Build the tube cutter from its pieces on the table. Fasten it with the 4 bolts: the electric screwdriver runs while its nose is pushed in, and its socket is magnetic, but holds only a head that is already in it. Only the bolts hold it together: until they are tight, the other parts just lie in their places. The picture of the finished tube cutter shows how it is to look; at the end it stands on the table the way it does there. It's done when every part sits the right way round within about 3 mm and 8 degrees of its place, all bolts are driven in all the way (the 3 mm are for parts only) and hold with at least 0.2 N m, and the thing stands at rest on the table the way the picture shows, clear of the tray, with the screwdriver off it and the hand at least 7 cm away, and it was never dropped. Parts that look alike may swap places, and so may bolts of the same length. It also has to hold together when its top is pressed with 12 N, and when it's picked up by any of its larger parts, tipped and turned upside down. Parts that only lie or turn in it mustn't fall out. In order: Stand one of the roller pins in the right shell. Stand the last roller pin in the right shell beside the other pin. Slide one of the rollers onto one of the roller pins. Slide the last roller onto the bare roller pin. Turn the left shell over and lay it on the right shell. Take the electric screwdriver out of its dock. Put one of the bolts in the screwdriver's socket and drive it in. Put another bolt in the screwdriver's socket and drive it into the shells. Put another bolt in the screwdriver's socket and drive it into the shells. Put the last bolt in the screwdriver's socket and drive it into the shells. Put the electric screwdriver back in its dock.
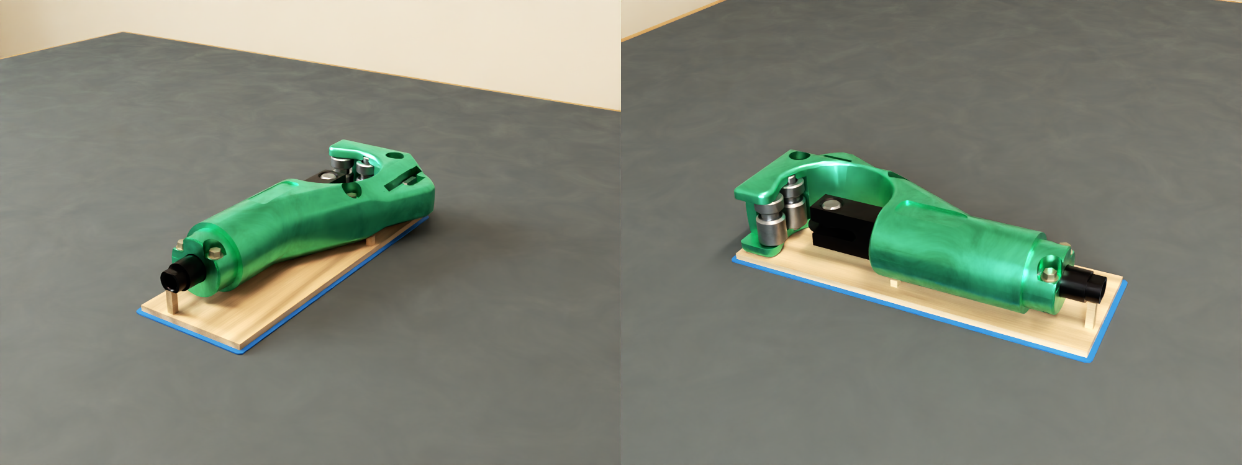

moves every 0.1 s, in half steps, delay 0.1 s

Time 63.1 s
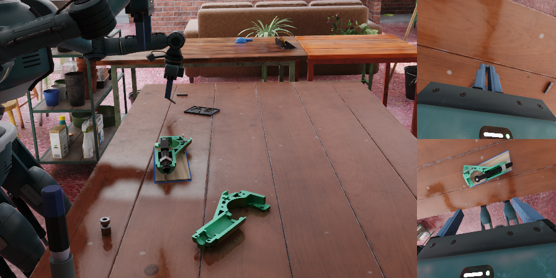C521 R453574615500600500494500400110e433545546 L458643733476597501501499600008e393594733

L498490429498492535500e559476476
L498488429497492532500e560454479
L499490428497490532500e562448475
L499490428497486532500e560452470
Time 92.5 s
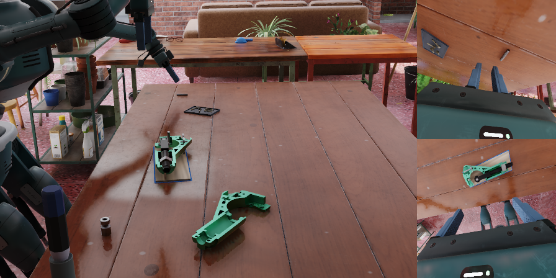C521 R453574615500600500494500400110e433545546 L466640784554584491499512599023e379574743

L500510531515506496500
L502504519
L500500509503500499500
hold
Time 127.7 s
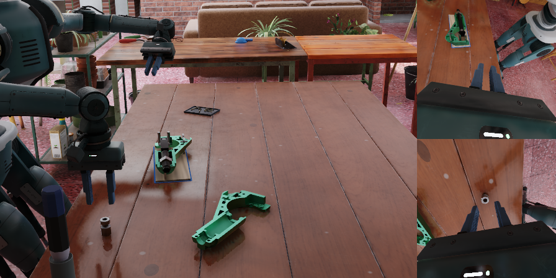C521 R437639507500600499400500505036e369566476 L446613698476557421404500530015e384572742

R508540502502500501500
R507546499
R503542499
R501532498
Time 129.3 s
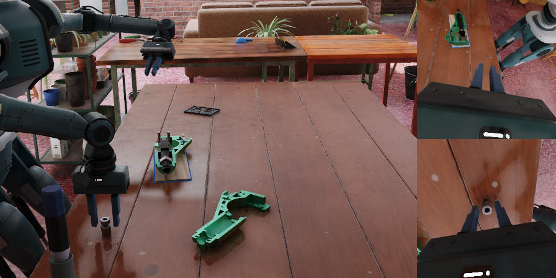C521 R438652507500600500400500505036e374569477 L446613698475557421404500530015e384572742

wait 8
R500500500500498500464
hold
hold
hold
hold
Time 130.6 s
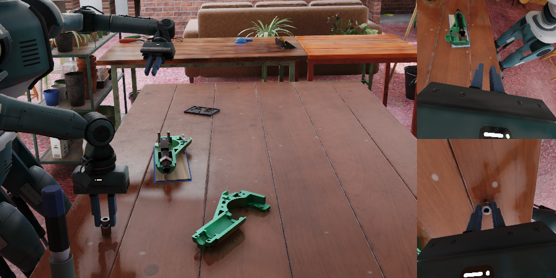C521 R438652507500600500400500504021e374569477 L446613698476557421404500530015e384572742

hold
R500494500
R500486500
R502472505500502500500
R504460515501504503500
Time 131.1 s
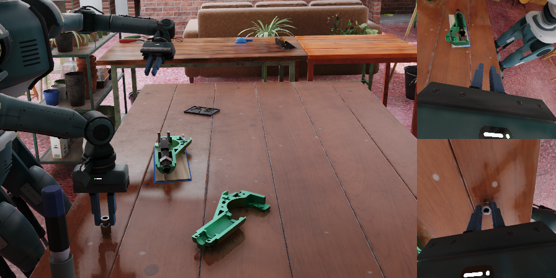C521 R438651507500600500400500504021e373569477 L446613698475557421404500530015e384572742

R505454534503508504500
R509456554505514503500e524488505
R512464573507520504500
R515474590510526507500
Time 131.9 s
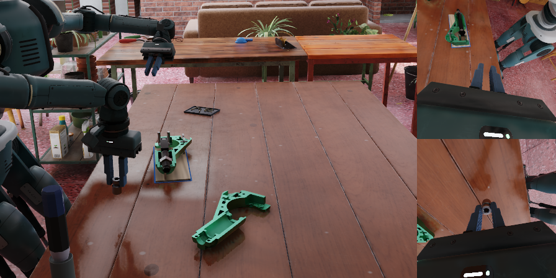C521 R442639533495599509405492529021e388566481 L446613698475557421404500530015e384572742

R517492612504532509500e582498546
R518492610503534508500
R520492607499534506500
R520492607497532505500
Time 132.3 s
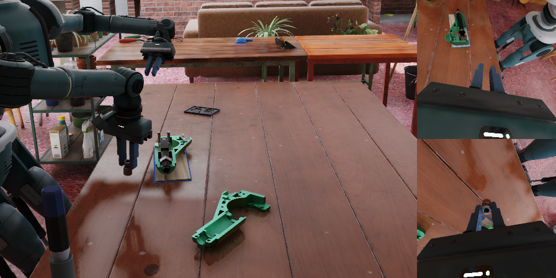C521 R446637556491599513415486550021e405567491 L446613698475557421404500529015e384573742

R520492607497532505500
R521492605496534504500
R520492602494536504500e562494585
R519494599494536504500
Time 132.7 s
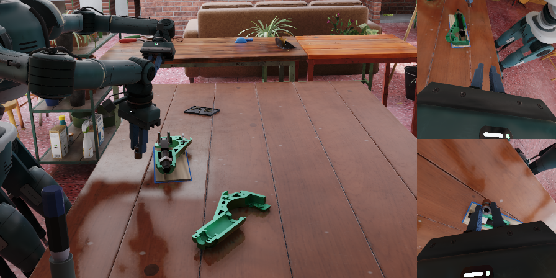C521 R450636578490599512430485569021e420567507 L446613698476557421404500530015e384572742

R518494601493536501500
R519496604491536500500
R521496605492536498500
R520498602493536496500
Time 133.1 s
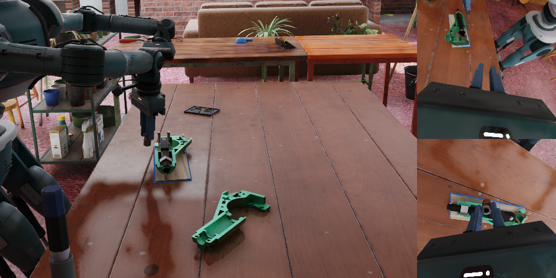C521 R453634599491599508450488586021e431567527 L446613698475557421404500530015e384572742

R518498601492536494500
R517494598492536494500
R517492591492532494500
R516492575494528495500
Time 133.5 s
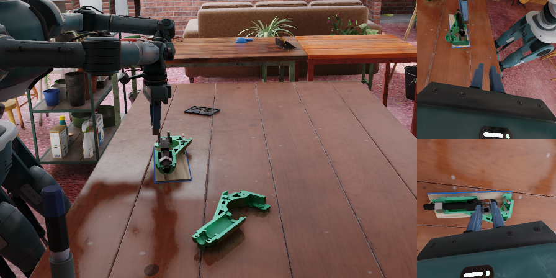C521 R457634620496600504474495596021e436566549 L446613698475557421404500530015e384572742

R512494556496520496500
R509496536497514496500
R503498520499508497500
R501498507
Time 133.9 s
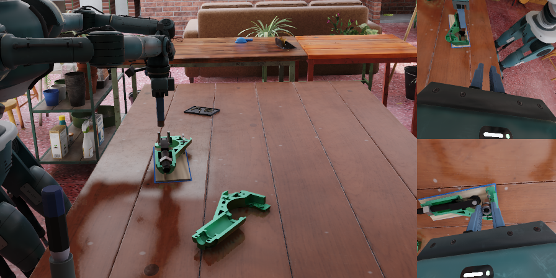C521 R459633633499600500490500599021e435566564 L446613698475557421404500530015e384572742

hold
hold
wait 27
R502500501
R506504501
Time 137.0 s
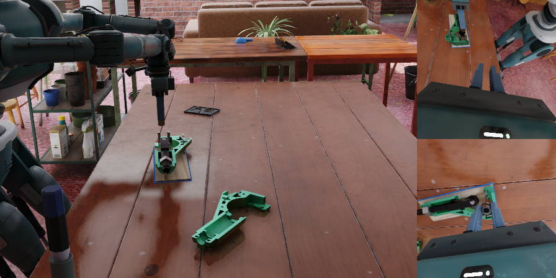C521 R459632634500600500491499600021e435566565 L446613698475557421404500530015e384572742

R511508501
R517514502
R520516501
R518518500
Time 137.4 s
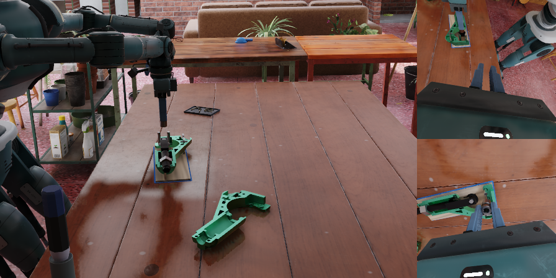C521 R461634634500600500491500600021e435567566 L446613698475557421404500530015e384572742

R513516500
R508514502
R504512502
R500510500
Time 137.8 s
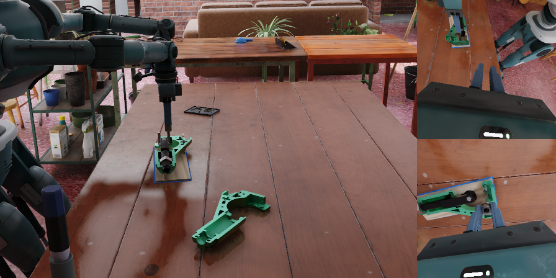C521 R464637634500600500491500600021e434569568 L446613698475557421404500530015e384572742

R501506498
hold
R500500500
hold
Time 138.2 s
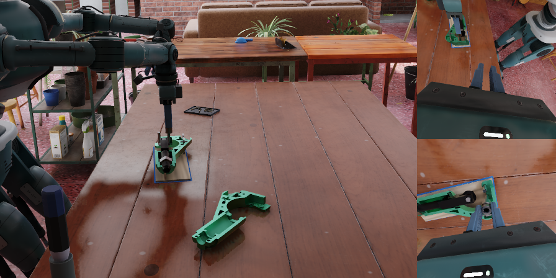C521 R464639634500600500491499600021e434570568 L446613698475557421404500530015e384572742

hold
hold
R500500500
R500502500
R497510501
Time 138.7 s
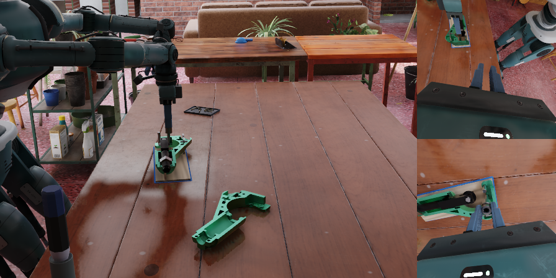C521 R464639634500600500491499600021e434570568 L446613698475557421404500530015e384572742

R495516502
R496520503
R499524502
R500526500
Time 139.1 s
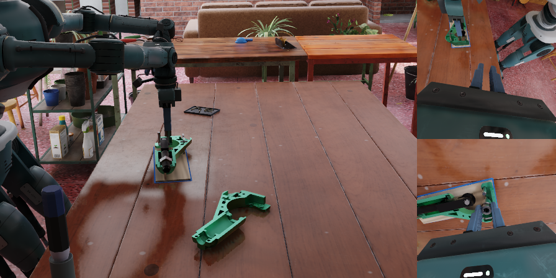C521 R463642634500600500491500600021e434571568 L446613698475557421404500530015e384572742

R500526500
R500520500
R499516502
R499510502
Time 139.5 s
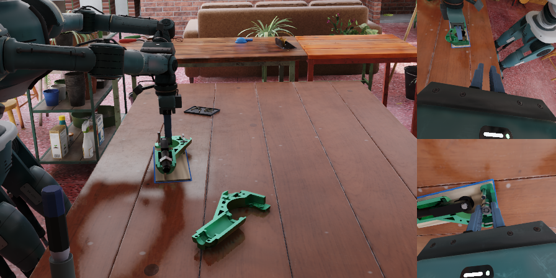C521 R463647634500600500491500600021e433574569 L446613698475557421404500530015e384572742

R499506502
R499504502
hold
hold
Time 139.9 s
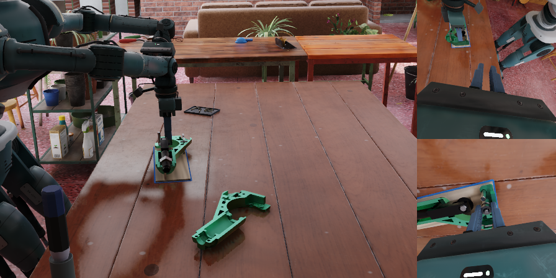C521 R463649635500600500491500600021e433575570 L446613698476557421404500530015e384572742

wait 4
R497500501500500500507
hold
R500500500500500500515
R500498500500500500506
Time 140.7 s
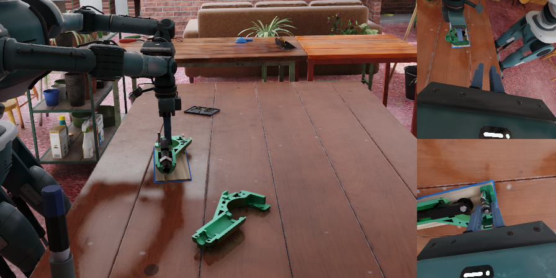C521 R463649635500600500491500600021e433575570 L446613698475557421404500530015e384572742

hold
hold
hold
hold
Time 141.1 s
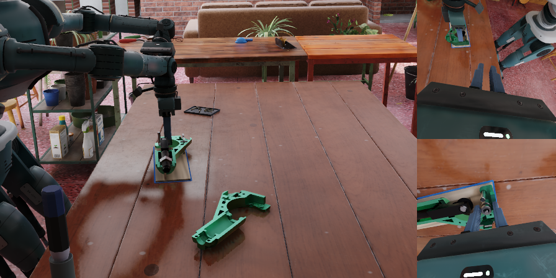C521 R463648635500600500491500600027e433575570 L446613698475557421404500530015e384572742

R500498500
R500494500
R500484500
R499472497
R495458497
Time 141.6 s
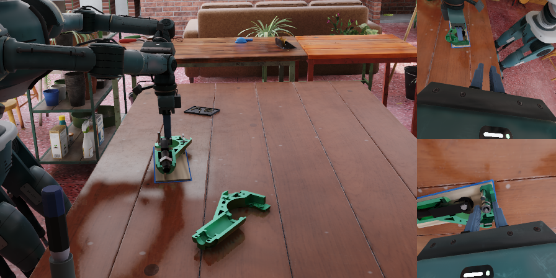C521 R463646635500600500491500600027e433574570 L446613698475557421404500530015e384572742

R487444498
R483442498
R484452496
R487468498
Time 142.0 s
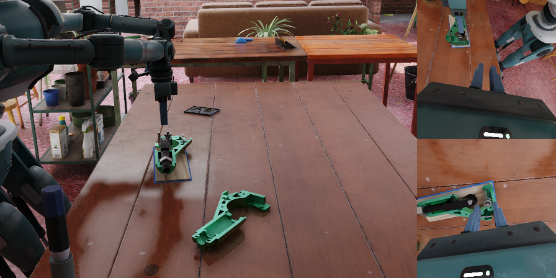C521 R461635634500600500491500600027e434568567 L446613698476557421404500530015e384572742

R493484501
hold
hold
hold
hold
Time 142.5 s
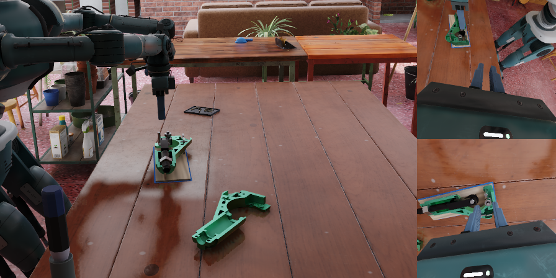C521 R459632634500600500491500600027e435566566 L446613698475557421404500530015e384572742

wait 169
R500498500
R501490498
R503478499
R502462501
R502446501
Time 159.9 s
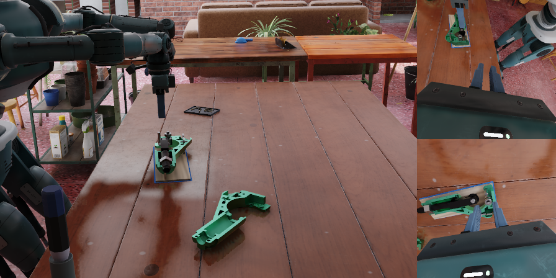C521 R460630634500600500491500600027e435565565 L446613698475557421404500530015e384572742

R501428498
R502418496
R501420498
R500432500
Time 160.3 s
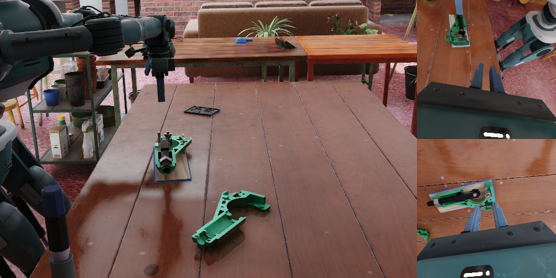C521 R460616634500600500491500600027e435557565 L446613698475557421404500530015e384572742

R499452502
R501470503
R502486501
hold
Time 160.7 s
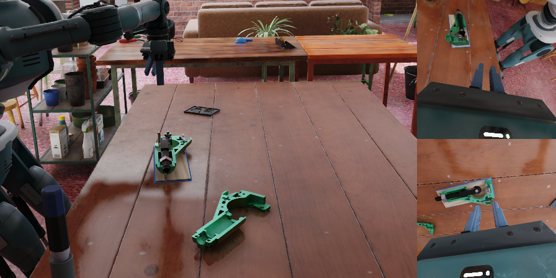C521 R460605634500600500491500600027e434552565 L446613698475557421404500530015e384572742

hold
R500500500
hold
R500506500 L500506500
R500518500 L500518500e502518501
R500534500 L500534500e502536501
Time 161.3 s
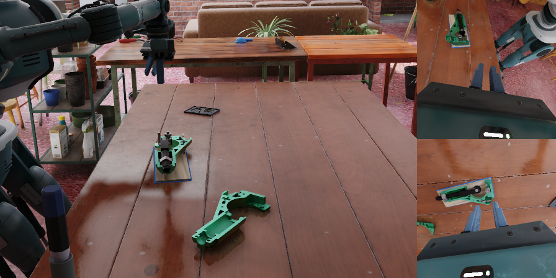C521 R460605634500600500491500600027e434552565 L446613698476557421404500530015e384572742

R500548500 L500548500e500552500
R500556500e497550501 L500556500e500560500
R500562500e497556501 L500562500e502564501
R500564500e497562501 L500564500e502564501
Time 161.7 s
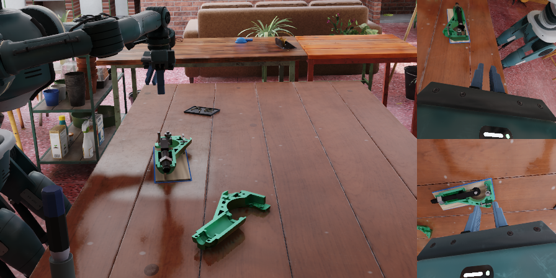C521 R460614634500600500491500600027e434561565 L446622698475557421404500530015e384581742

R500562500e497562501 L500560500e502562501
R500552500e496554500 L500552500e501554503
R500538500e496540500 L500540500e501540503
R500524500 L500524500
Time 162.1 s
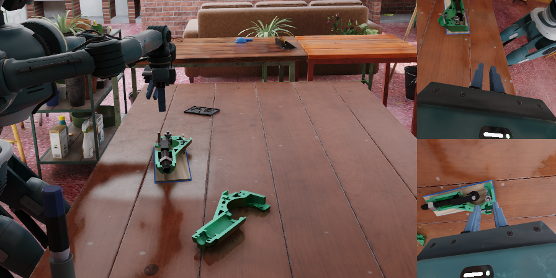C521 R460627634500600500491500600027e434573565 L446635698475556421404500530015e384594742

hold
hold
hold
hold
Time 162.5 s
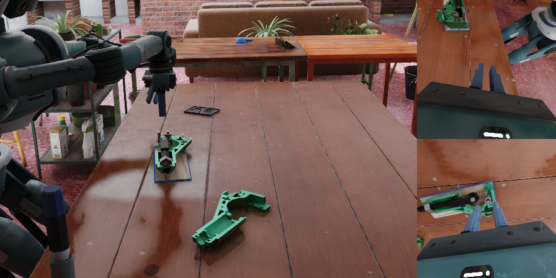C521 R460630634500600500491500600027e434576565 L446638698476557421404500530015e384596742

hold
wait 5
R500502491501498503500
R499502479501496503500
R500502460500494504500
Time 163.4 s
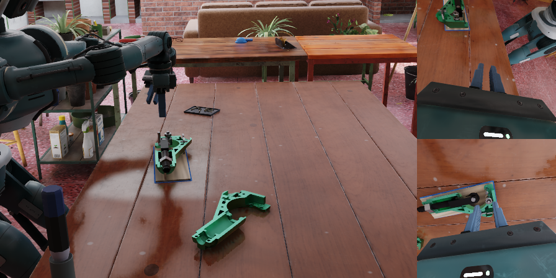C521 R460630633499600500490500600027e434576564 L446638698476557421404500530015e384596742

R498502445500492504504
R500504424498488508500
R502504407497484510500
R505506397497484510500
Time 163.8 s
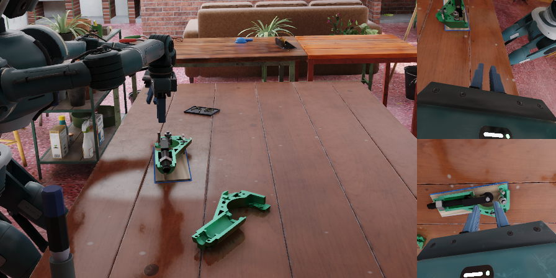C521 R460631620495600499483500599031e435576554 L446638698476556421404500530015e385596742

R504508394497484510500
R502510394497482510500
R502512394496482512503
R506512395496484512500
